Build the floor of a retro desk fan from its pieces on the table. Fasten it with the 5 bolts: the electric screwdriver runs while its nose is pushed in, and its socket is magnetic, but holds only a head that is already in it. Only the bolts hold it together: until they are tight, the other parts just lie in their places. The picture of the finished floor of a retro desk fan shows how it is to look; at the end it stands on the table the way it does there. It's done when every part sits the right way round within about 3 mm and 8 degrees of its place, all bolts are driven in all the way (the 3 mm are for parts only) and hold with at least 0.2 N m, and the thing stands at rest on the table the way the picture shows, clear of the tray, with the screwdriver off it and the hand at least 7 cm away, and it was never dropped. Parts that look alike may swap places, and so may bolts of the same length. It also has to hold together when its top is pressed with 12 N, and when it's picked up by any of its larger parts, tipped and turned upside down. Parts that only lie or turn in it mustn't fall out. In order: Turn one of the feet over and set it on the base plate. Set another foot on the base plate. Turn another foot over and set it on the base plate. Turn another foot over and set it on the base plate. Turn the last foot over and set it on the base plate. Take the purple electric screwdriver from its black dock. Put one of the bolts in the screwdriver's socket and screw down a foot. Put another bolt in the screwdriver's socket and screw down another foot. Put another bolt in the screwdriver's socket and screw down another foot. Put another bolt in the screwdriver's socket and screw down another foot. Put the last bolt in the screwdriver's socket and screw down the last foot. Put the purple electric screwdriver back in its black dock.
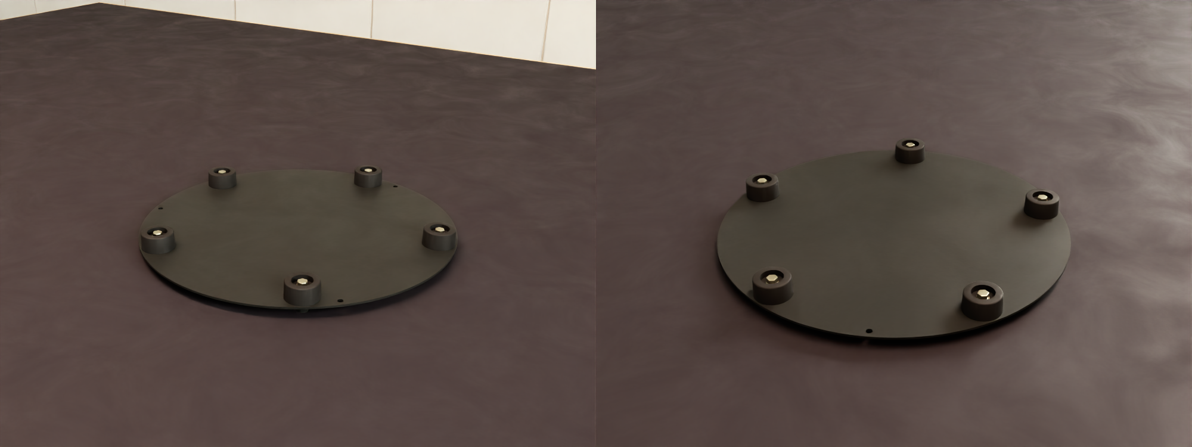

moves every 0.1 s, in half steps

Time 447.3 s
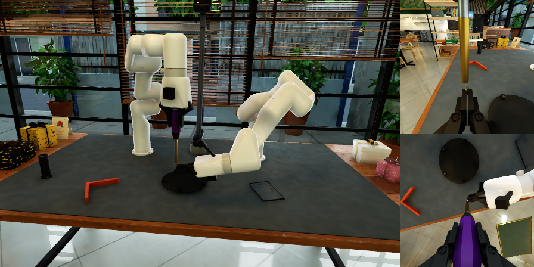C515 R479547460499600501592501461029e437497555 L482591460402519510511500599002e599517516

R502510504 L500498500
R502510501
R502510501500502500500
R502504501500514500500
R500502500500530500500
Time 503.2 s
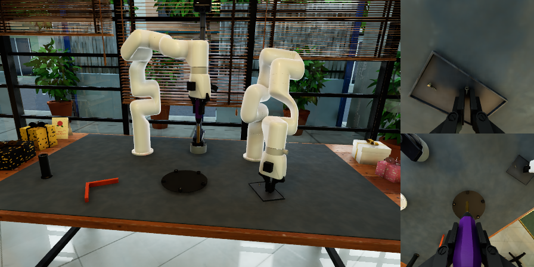C515 R499546517500600501566501425029e422484590 L575621479498600497574500433009e590488553

hold
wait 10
L500500500500500500491
hold
hold
L500502500
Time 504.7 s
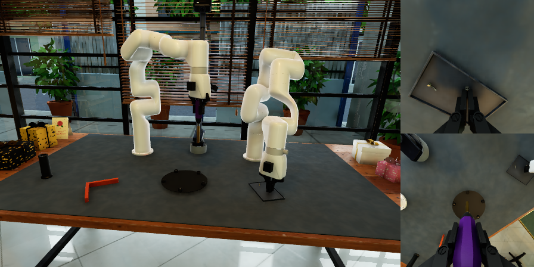C515 R499546517500600501566501425029e422484590 L575621479498600497574500433002e590488553

hold
hold
hold
hold
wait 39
L499490502
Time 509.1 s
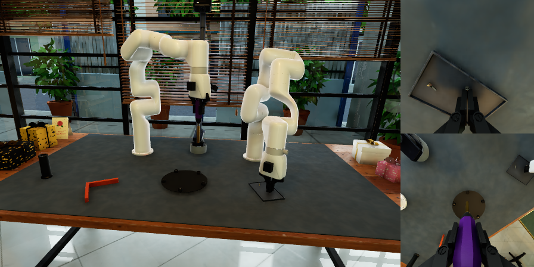C515 R499546517500600501566501425029e422484590 L575621479498600498575500433002e590488553

L499474502
L490462502500516500500
L479462509500540500500
L471464512500556500500
L470472514502562501500
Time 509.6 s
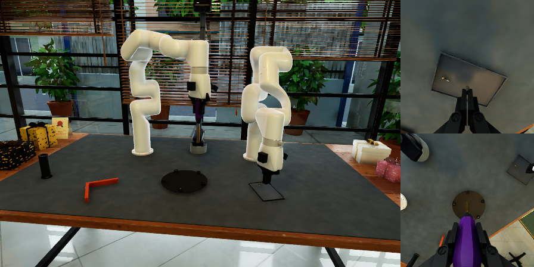C515 R499546517500600501566501425029e422484590 L571612481497600498550500413002e579485562

L467476514502566501500
L468482512500566503500
L468484512499566504500
L469486515499564507500
L469488515498564509500
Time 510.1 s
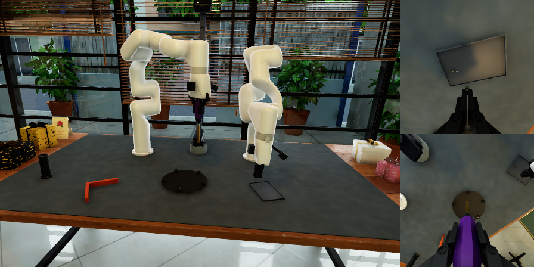C515 R499546517500600501566501425029e422484590 L562607485492600500491500400002e572485569

L471490515499564510500
L470492514498564511500
L467494514498566511500
L470498514498562511500
L470498514500562513500
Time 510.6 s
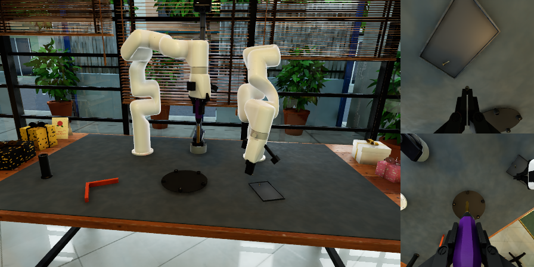C515 R499546517500600501566501425029e422484590 L553606489484599505436494424002e572484571

L470498514498562514500
L468498512498562514500
L470496514497560516500
L470492514494560519500
L470494514493558520500
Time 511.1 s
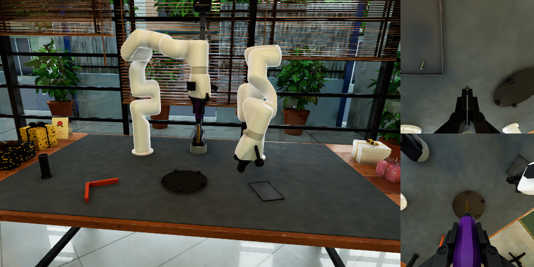C515 R499546517500600501566501425029e422484590 L545604493475596514406479472002e573484570

L470494514492558522500
L471494515490556523500
L472494511491554526500
L470494514492554528500
L471494512491552529500
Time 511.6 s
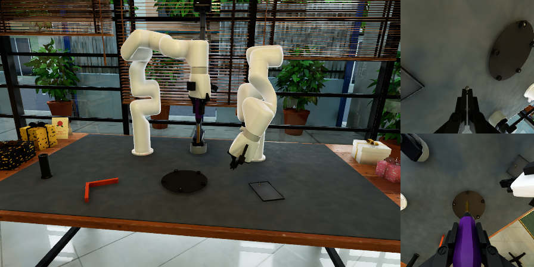C515 R499546517500600501566500425029e422484590 L537603496462590522413458524002e575484567

L470494514490550531500
L473494513490548531500
L472490511490546533500
L473490513490546533500
L474490515490544533500
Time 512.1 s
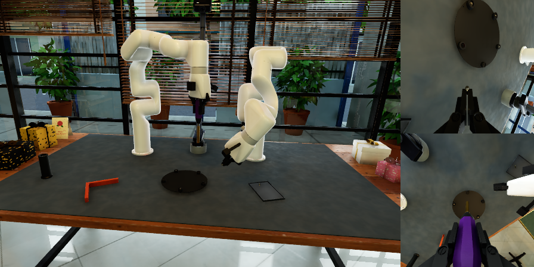C515 R499546517500600501566500425029e422484590 L529601500449579533448441561002e577485562

L474490512490544533500
L474490512490542536500
L474490512489542538500
L474490512489540538500e526512457
L474492512487540539500
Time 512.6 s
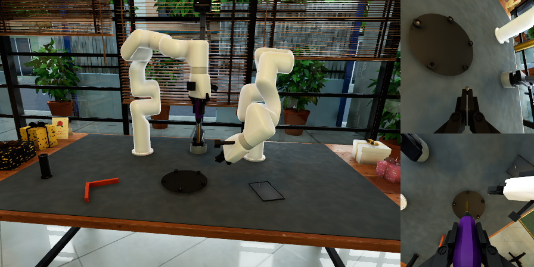C515 R499546517500600500566500425029e422484590 L522598503441565547497439579002e582487552

L474492512489538541500
L473492513488534542500
L474490512488530542500
L474490512488530545500
L477490509487526546500
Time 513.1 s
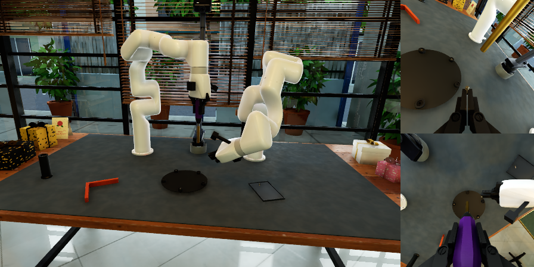C515 R499546517500600500566500425029e422484590 L515595507435546560544459580002e589493540

L478492510489522546500
L478490510489520546500
L477490512490518549500
L474490515489516546500
L472490521490516539500
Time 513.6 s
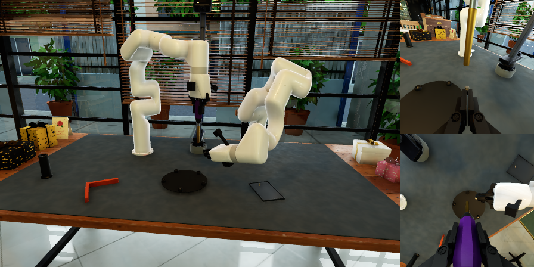C515 R499546517500600500566500425029e422484590 L508593510431523569569492572002e596502529

L472488523494510526500
L476490525498504511500
L482494518
L488496511
L495496506
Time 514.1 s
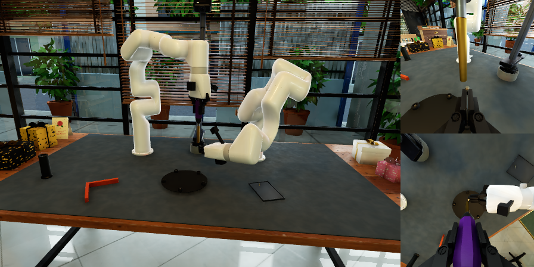C515 R499546517500600501566501425029e422484590 L503591515432519571572500570002e596504527

L497498503
hold
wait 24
R506504502
R509512505
R509514505
